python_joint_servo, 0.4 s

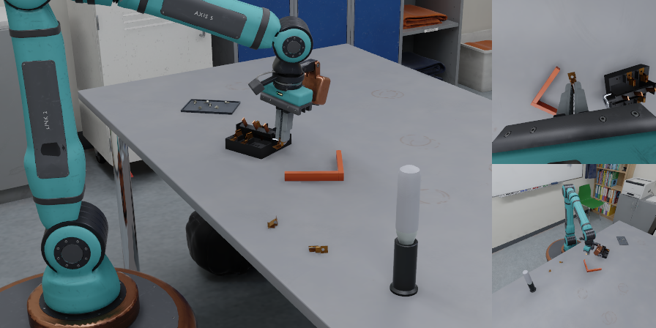R joints 55 -7 118 5 74 -44, 351 -387 96, 2 12 -99, 22 97 12, 4. Base. Camera -1161 -1178 764, 79 47 -40, 49 -87 -3
arm.servo_j([0.965, -0.123, 2.066, 0.087, 1.283, -0.769])
arm.gripper.move(0.004)
base.move(0.000, 0.000, 0.000)

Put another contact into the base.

arm.servo_j([0.798, -0.157, 2.115, 0.148, 1.286, -0.659])
arm.gripper.move(0.006)
